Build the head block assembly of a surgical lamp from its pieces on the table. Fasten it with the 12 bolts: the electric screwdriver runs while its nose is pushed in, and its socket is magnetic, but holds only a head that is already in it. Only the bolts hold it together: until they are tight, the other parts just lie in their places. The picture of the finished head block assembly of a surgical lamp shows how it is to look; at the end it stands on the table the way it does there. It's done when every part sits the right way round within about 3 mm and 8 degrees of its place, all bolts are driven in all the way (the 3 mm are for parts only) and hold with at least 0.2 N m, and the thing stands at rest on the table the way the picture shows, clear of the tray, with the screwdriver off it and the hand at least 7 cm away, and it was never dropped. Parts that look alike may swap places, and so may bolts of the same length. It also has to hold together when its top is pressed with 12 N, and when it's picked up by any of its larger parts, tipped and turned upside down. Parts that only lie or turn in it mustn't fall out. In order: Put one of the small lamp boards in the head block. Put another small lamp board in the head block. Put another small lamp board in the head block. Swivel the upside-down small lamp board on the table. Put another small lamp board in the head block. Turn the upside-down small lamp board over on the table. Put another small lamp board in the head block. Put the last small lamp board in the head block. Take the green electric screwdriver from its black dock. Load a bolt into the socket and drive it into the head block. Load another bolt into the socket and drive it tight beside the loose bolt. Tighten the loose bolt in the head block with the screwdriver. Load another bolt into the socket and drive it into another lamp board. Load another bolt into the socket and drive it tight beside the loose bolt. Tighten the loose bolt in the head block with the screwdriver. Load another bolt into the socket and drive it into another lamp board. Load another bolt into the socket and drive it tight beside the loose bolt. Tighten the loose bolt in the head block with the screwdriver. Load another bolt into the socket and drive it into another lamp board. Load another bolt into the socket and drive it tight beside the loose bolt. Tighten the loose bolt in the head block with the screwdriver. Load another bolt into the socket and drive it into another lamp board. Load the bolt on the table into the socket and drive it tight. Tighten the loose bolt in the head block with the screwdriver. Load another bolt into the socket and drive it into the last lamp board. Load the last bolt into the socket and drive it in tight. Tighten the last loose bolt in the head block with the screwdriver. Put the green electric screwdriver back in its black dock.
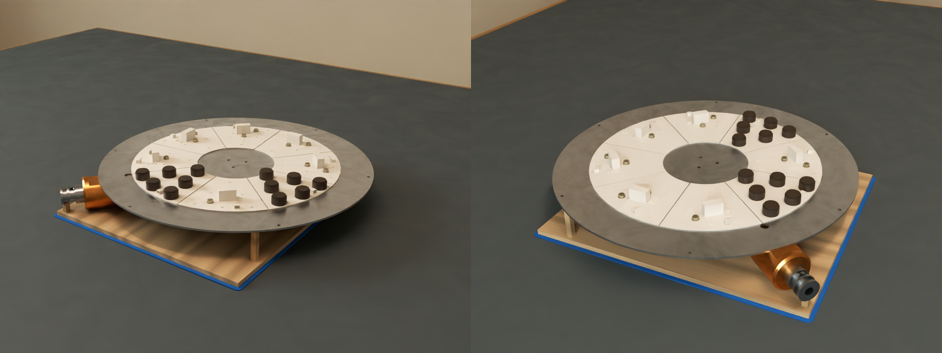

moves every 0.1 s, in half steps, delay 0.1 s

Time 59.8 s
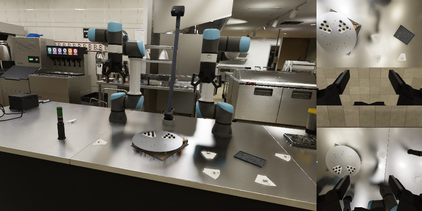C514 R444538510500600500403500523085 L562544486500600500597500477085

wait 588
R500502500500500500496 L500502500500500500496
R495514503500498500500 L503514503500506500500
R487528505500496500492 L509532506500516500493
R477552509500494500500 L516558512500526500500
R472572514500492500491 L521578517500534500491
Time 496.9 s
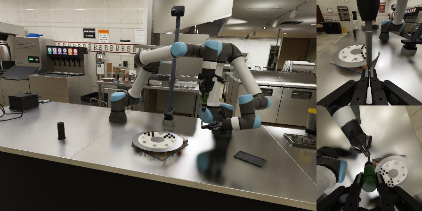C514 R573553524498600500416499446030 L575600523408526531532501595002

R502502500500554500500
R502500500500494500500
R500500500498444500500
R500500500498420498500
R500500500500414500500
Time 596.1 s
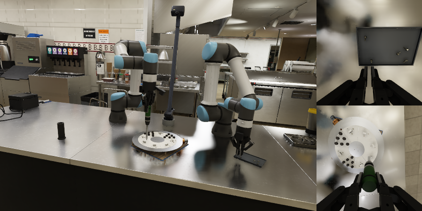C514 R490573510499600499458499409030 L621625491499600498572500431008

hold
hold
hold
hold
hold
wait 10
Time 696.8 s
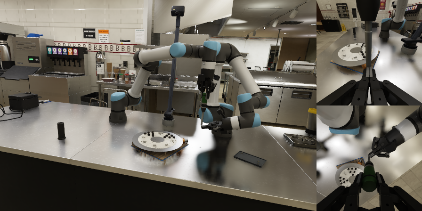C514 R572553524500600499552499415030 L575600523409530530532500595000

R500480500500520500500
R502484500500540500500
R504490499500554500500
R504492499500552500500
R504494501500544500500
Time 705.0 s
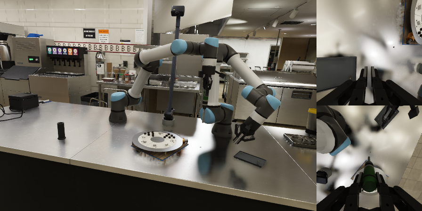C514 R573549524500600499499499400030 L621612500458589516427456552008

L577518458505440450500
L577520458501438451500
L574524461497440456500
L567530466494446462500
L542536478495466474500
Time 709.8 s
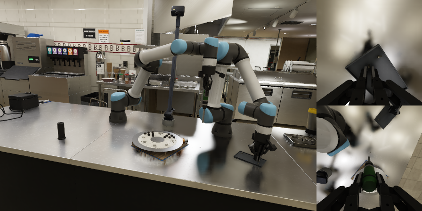C514 R573549524500600499499499400030 L645629487500600503402500481008

hold
hold
hold
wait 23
L500492502
L500474502
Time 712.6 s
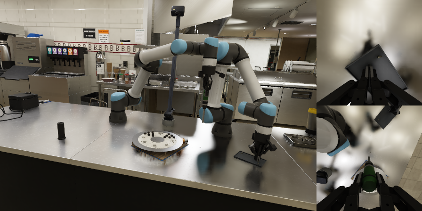C514 R573549524500600499499499400030 L645629487500600503402500481002

L491452504501508504500
L477434511503520513500
L461440520505538526500
L445460529506554538500
L435476533502564546500
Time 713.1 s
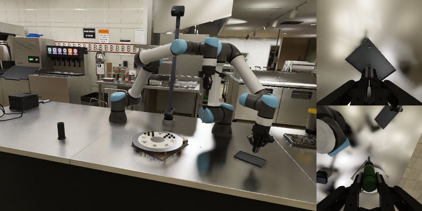C514 R573549524500600499499499400030 L640617490491599505400491497002

L431480536498566549500
L430480538493562552500
L430482540488560553500
L428482539484558554500
L430480538480556555500
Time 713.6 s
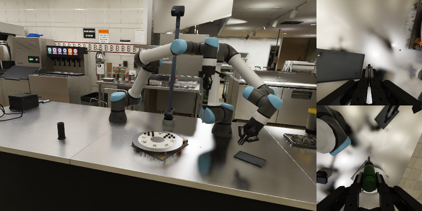C514 R573549524500600499499499400030 L621612499456588516428454552002

L433480536473552558500
L429480536469550559500
L431480536467546558500
L433478536464542560500
L437478537462536561500
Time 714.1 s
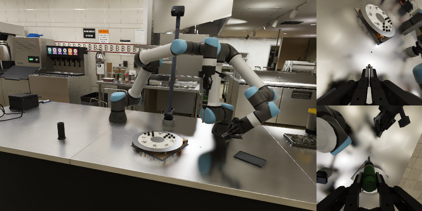C514 R573549524500600499499499400030 L602606509427564525488452587002

L436478539458532562500
L432478540458526558500
L428480537462520551500
L436486531474512535500
L450494522488504518500
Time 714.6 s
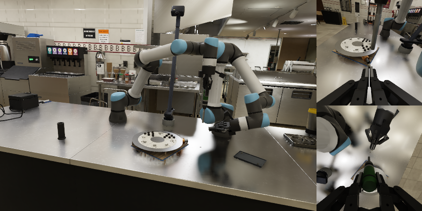C514 R573549524500600499499499400030 L584601520410531531530493595002

L467500511
L480500508
L491500504
hold
hold
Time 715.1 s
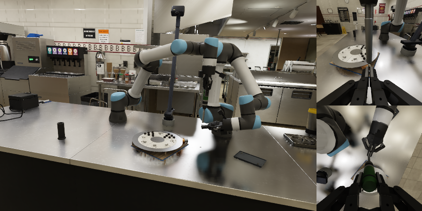C514 R573549524500600499499499400030 L575600523408525531532500595002

hold
hold
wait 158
R500500500
R496508501
R491516504
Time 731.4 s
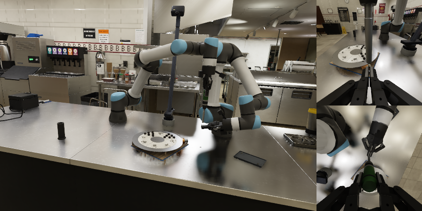C514 R573549524500600499499499400030 L575600523408525531532500595002

R493514503
R498508502
R502504498
R504502499
R500500498
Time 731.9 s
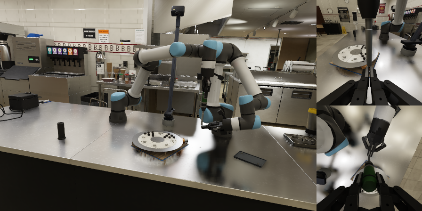C514 R572552524500600500499500400030 L575600523408525531532500595002

R495498497498500500500
R494498501
R497498505 L500498500
R501498504
R504500501 L500500500
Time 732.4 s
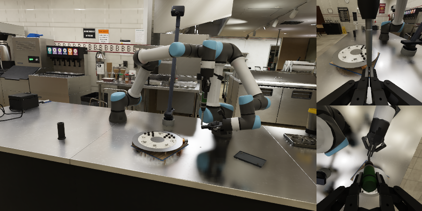C514 R572552524501600499499499400030 L575600523408525531532500595002

R503500497
R501500496
R497498497
R496498499498506500500
R500498500498530502500
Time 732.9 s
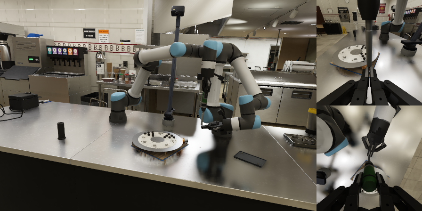C514 R572553524500600499499499400030 L575600523408525531532500595002

R502500500498556502500
R502500500500580502500
R500500498500596500500
R500500498498600500500
R500500498498598500500
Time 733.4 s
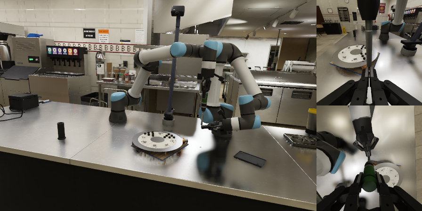C514 R572553524499600500436499423030 L575600523408526531532500595002

R500500498498590500500
R500500500498564500500
R500500500498506502500
R500500500498450502500
R500500500500420500500
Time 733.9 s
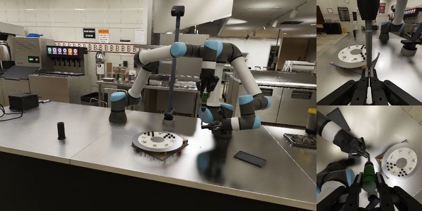C514 R572553524499600500410499457030 L575600523408526531532500595002

R500500500500414500500
R500500500498422500500
R500500500498438500500
R500500500498466502500
hold
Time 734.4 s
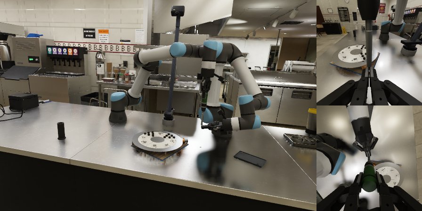C514 R572553524499600499456499410030 L575600523408526531532500595002

hold
R500500498500500500500
hold
hold
hold
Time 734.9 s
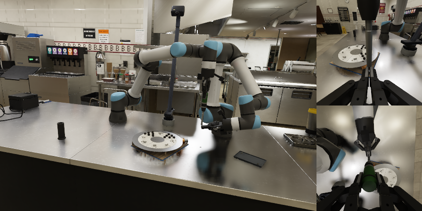C514 R572553524499600500458499409030 L575600523408526531532500595002

hold
R500500500
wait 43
L500500500500500500514
L500500500500500500503
R492498500 L507498497
R475492503 L522494493
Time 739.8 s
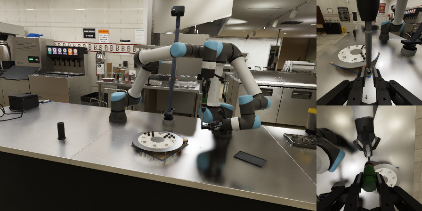C514 R572553524499600499458499409030 L576600523408526531532500595008

R454496496 L532492476488504499500
R432508485 L531496454467510499500
R416520473 L517504440447516499500
R408528470 L497512440431522497500
R408528470 L482516451428528494500
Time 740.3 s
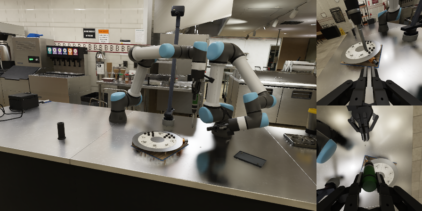C514 R553557519500600499458499409030 L581600511412538529542533584008

R405528467 L480518461426532494500
R409526468 L485518476428534494500
R407526465 L485518484428538494500
R405526465 L484518490430542493500
R405528467 L485518495432544491500
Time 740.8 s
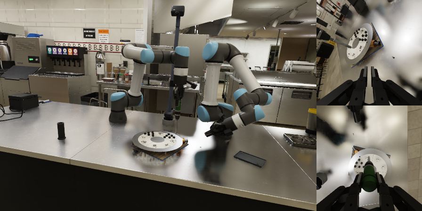C514 R530564511500600499458499409030 L577605504423559526564568535008

R408526470 L486518497435548490500
R412522470 L488518499437552490500
R424518475 L489516502441554489500
R441516481 L489516506443556488500
R462512486 L488518508446558486500
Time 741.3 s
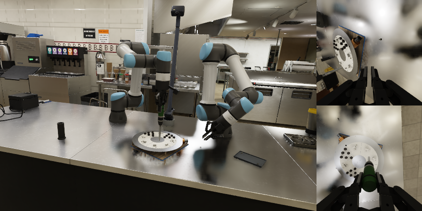C514 R507571503500600499458499409030 L574609504440578519568562460008

R477508491500500500500 L490516510450560485500
R487502495 L491516514454564484500
R496500499 L492516519459566483500
L494518529461568483503
L495518542463568482503
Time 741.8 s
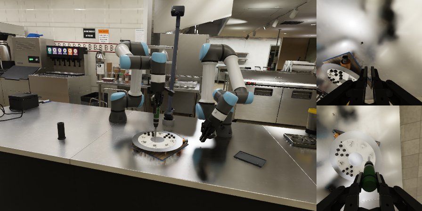C514 R502572501500600499458499409030 L571615509464593511526521406009

L499520553467568481500
L501524562474566480497
L503530552481552484500
L501536531490528492500
L500536510497510497500
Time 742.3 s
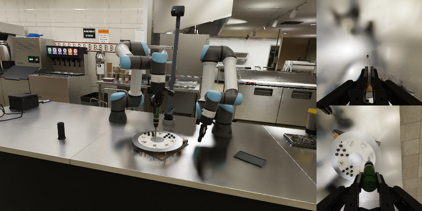C514 R502572501500600499458499409030 L571621521482598504478500402006

L502524502
L502512500
hold
hold
L500500500
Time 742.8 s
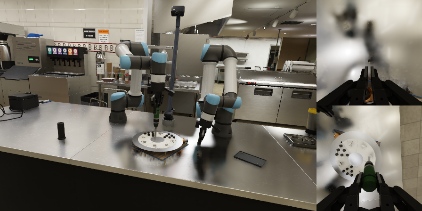C514 R502572501500600499458499409030 L571626522483598503477499403006

hold
hold
hold
hold
hold
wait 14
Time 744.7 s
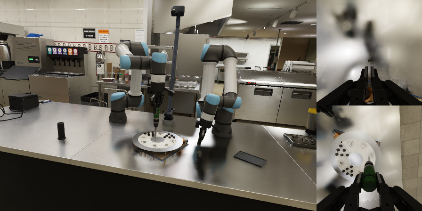C514 R502572501500600499458499409030 L571626522483598503477499403006

hold
hold
hold
hold
hold
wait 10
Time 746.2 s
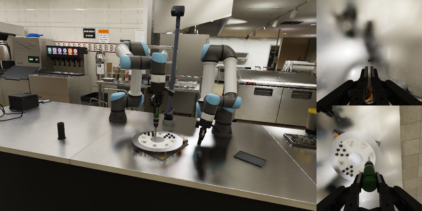C514 R502572501500600499458499409030 L571626522483598503477499403006

hold
hold
hold
hold
hold
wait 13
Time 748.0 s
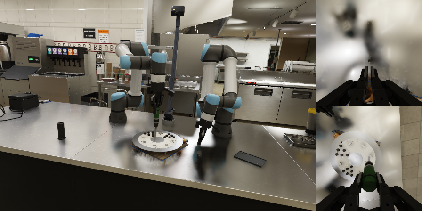C514 R502572501500600499458499409030 L571626522483598503477499403006

hold
R500502500 L500504500
R498510500 L500512500
R498518502 L498520500500502500500
R498514500 L498520500
R498508500 L498516502
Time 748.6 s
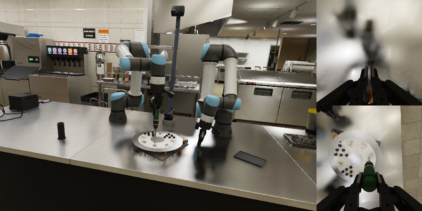C514 R502576501500600499458499409030 L571629521483598504476499403006

R498506500 L500510502
R500506500 L500508500
hold
R502500500
hold
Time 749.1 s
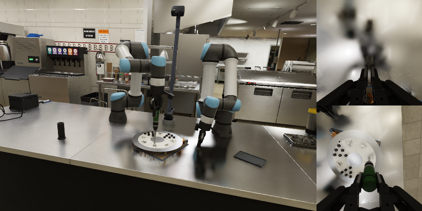C514 R502577501500600499458499409030 L571630522483598504476500403006

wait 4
L500506500
R500502500 L500502500
L500500500
R498504502 L502498500
L504498499
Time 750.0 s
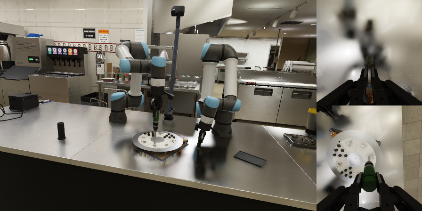C514 R502577501500600499458499409030 L571630521483598504476500403006

R500502502 L507500497
R499502504
R498502502
R498502498
R501502496
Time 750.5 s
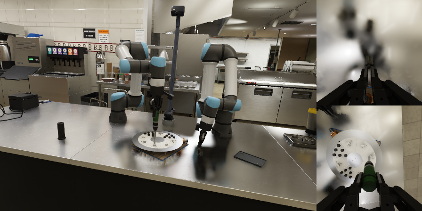C514 R502578502500600499458499409030 L572630521483598504476499403006

R502502498 L502500500
R504502501
R503500505
R499500504
R498500502
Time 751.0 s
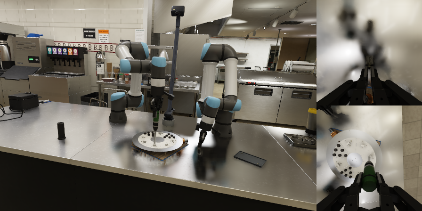C514 R502578502499600499458499409030 L572630521483598504476499403006

R498500498
hold
R500500498
hold
hold
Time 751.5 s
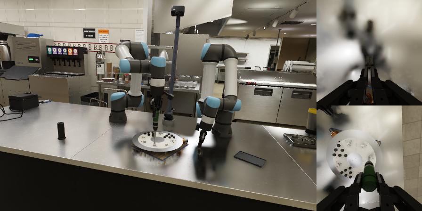C514 R502578501500600499458499409030 L572630521483598504476499403006

hold
hold
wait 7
R500502500 L500500500500500500494
R500504500
R500508500
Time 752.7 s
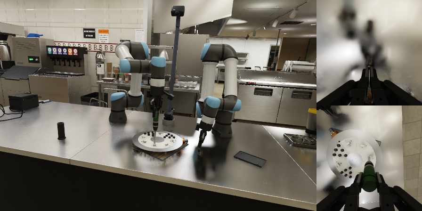C514 R502578501500600499458499409030 L572630521483598504476499403001

R500510498
R498510498
R498510500
hold
hold
